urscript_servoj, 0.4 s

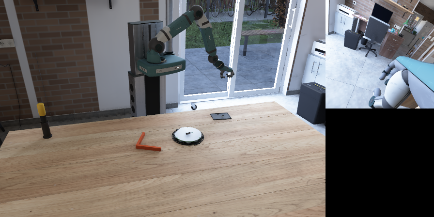R joints -76 48 113 -27 24, 172 565 65, -20 23 -95, 54 83 9, 13, tips 17 27 106, 17 67 108, 6 43 74. Torso joints 648. Base. Camera 1654 -876 803, -78 45 -45, 50 86 -1
servoj([-1.3278, 0.8330, 1.9803, -0.4645, 0.4224])
rq_move(220)
set_thumb([0.017, 0.027, 0.106])
set_index([0.017, 0.067, 0.108])
set_middle([0.006, 0.043, 0.074])
set_torso([0.648])
set_base([0.000, 0.000, 0.0000])

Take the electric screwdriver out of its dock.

servoj([-1.2597, 0.8291, 1.9915, -0.4714, 0.4214])
set_thumb([0.017, 0.026, 0.106])
set_index([0.017, 0.066, 0.108])
set_base([0.002, 0.000, 0.0328])
